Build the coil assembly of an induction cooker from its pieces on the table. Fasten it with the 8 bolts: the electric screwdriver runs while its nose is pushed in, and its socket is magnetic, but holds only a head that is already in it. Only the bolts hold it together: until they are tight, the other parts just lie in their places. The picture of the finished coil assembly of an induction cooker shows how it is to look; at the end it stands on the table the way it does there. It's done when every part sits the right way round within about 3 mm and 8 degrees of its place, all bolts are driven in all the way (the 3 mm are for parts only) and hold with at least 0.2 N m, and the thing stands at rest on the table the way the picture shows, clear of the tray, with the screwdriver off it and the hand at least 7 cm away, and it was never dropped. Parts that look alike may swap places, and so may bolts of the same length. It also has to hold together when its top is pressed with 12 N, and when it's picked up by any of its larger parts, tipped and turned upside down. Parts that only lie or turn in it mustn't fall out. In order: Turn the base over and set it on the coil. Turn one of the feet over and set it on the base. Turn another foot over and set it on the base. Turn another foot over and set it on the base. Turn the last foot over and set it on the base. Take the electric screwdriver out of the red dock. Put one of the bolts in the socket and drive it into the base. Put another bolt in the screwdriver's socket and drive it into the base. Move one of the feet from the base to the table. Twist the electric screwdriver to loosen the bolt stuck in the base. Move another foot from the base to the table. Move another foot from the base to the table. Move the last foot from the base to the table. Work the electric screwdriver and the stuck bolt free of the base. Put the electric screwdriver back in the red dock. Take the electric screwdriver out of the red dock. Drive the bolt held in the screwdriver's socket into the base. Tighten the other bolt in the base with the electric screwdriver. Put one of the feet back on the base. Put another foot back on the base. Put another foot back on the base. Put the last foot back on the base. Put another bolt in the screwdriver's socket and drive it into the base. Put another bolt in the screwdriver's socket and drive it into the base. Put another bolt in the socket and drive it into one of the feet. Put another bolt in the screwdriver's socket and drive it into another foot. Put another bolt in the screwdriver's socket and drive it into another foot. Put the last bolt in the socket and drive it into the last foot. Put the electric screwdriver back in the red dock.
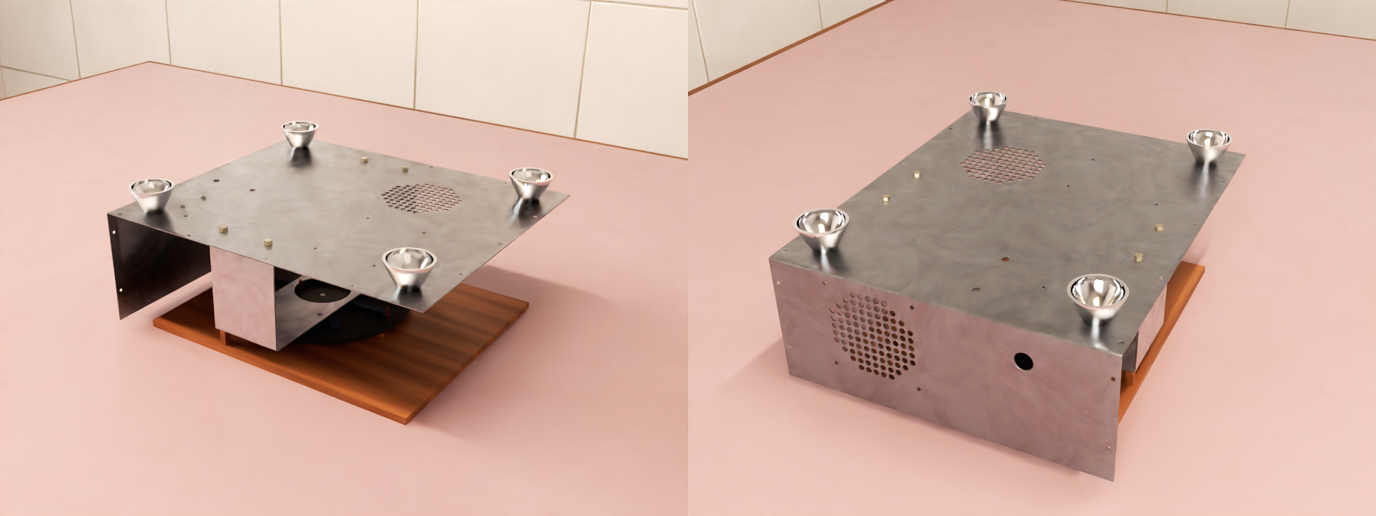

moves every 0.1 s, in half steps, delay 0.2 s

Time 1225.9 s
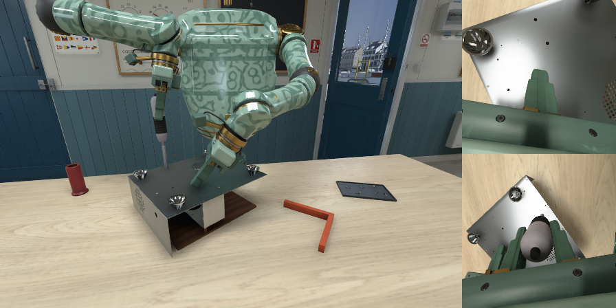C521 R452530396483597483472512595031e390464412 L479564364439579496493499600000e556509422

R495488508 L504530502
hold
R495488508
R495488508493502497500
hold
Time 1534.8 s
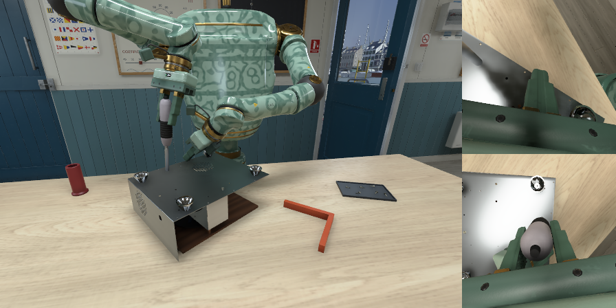C521 R458531388475594478415489551032e404457404 L465564407435570530542501591000e563516426

R510510494504498502500
R509510495503498501500
hold
hold
hold
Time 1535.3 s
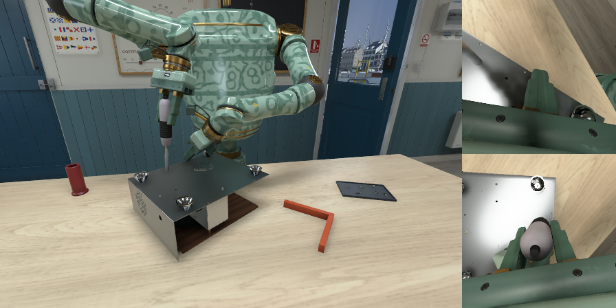C521 R458531388476594477415490551032e403458404 L465564407434569530542501591000e563516426

hold
hold
hold
hold
hold
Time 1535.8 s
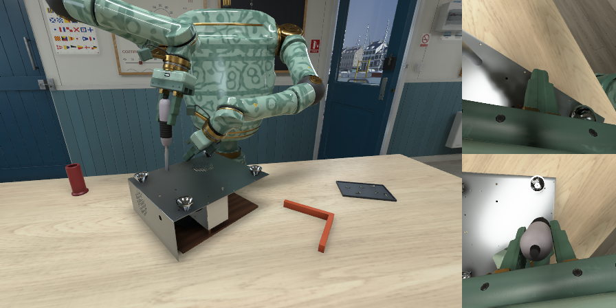C521 R458531388476594477415491551031e403458404 L465564407434569530542501591000e563516426

hold
hold
hold
hold
R510510494
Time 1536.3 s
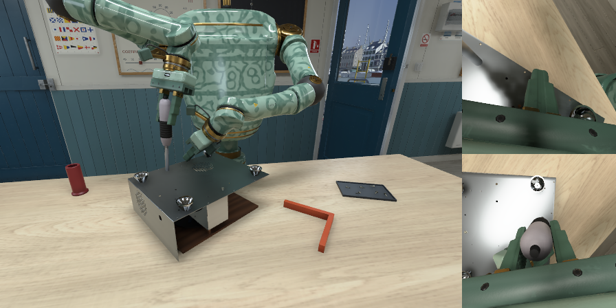C521 R458531388476594477414491551031e403458404 L465564407434569530542501591000e563516426

R513510495 L507524500
R513510495502498503500
hold
R513512495502498503500
hold
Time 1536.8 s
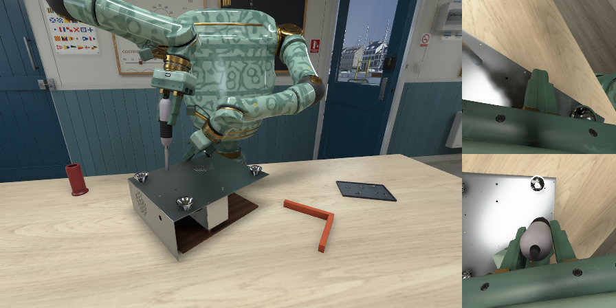C521 R458531388476594477415491551031e404457404 L465564407435570530542501591000e564516426

R513512495502496503500
L507524500500500496500
hold
hold
hold
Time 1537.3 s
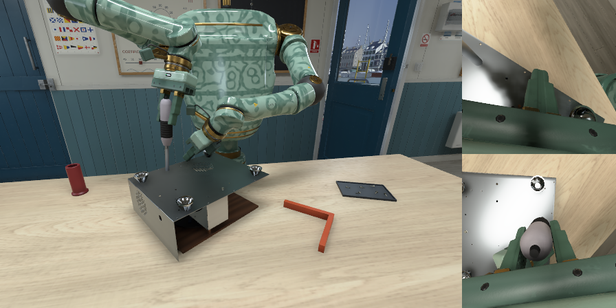C521 R458531389475594476414491551031e404457404 L465564407434570529541501591000e564516426

hold
hold
hold
L506524499
hold
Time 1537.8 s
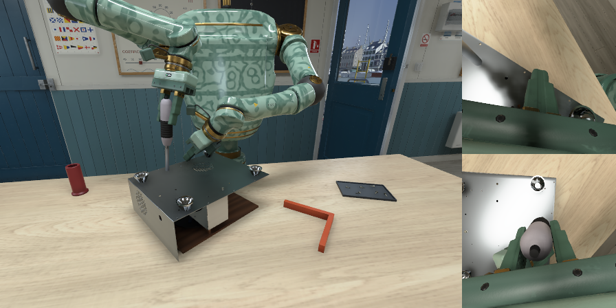C521 R459531389475594476414491551031e404457404 L465564408434570529541501591000e564516426

R512510493502498503500
R512508493
R513506495500498504500
R513504495
R512502493500498504500
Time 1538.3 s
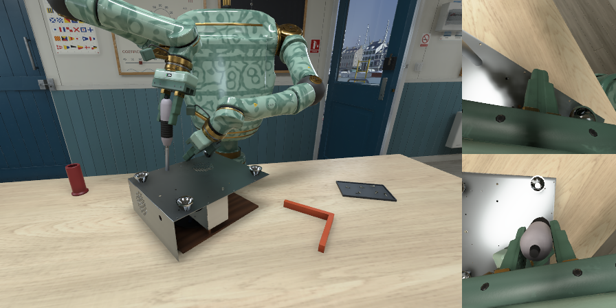C521 R459531389475593475415491551031e404457404 L465564407434570529542501591000e564516426

R512500493
hold
R512504493500498504500
hold
hold
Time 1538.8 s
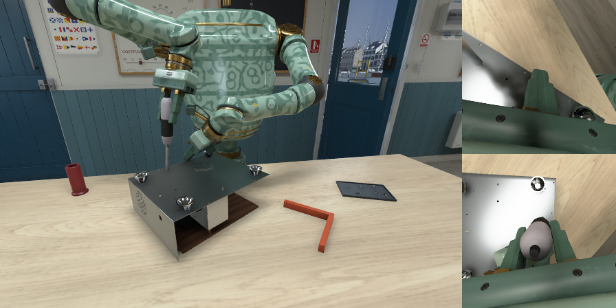C521 R459531389475593474415491551031e405457404 L465564407434570529542501591000e564516426

hold
R511504491
Re512506493
hold
hold
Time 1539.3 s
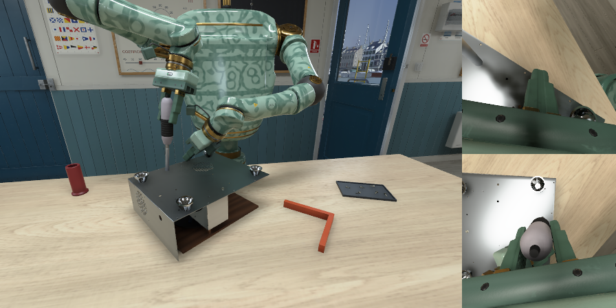C521 R459531389475593474415491551031e404457404 L465564407434569529542501591000e564516426

hold
R512502493
R513502495500498504500 L509524499
R511502496499498505500
R511500496
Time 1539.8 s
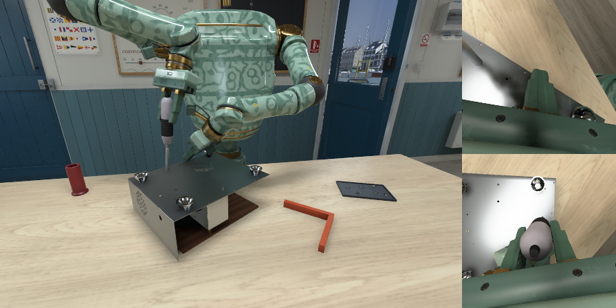C521 R459530389475593473415492551031e404457404 L465564407434569529542501591000e564516426

R511498496
hold
R511498496
hold
hold
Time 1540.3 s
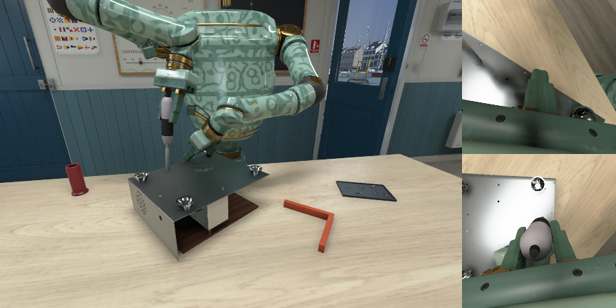C521 R459530390475593472415492551031e405457404 L465564407434569530542501591000e564516426

hold
hold
hold
hold
hold
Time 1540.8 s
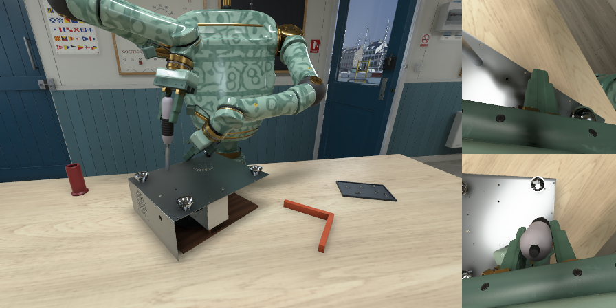C521 R459530390475593472415492551031e405457403 L465564407434569530542501591000e564516426

hold
R511500496
R512502497501498506500
R514504496499498505500 L507526500
R514508496
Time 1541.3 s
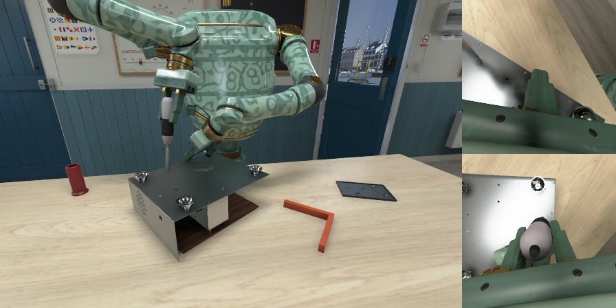C521 R459530390474592472415492551031e405457403 L465564407434569530542501591000e564516426

R516508495
R516508495500498504500
R516508495500498504500
hold
hold
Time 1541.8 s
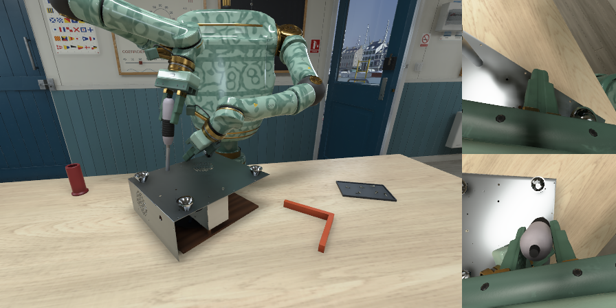C521 R459531390474592470415492551031e406457403 L465564407434569529542501591000e564516426

hold
hold
hold
hold
hold
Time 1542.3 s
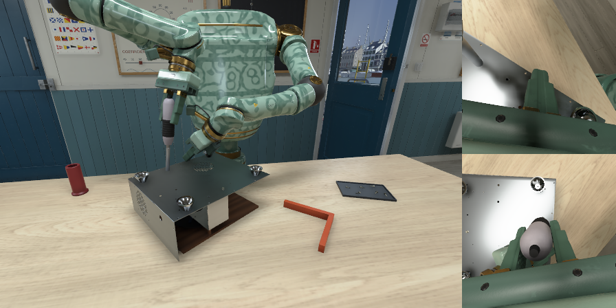C521 R459531390474592471415492552031e406457403 L465564407434569529541501591000e564516426

hold
hold
hold
hold
hold
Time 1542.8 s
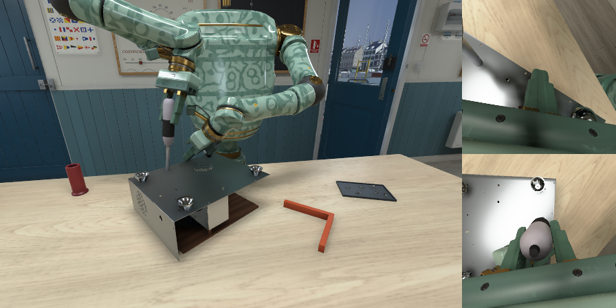C521 R459531390474592470415492552031e406457403 L465564407434569529541501591000e564516426

hold
hold
hold
R516508495
R516508495500498504500
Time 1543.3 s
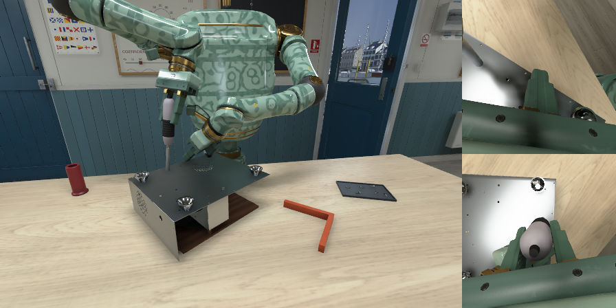C521 R459531390474592470415492552031e406457403 L465564407434569529541501591000e564516426

R517508497
hold
R517508497
R516508500
R516508500500496504500
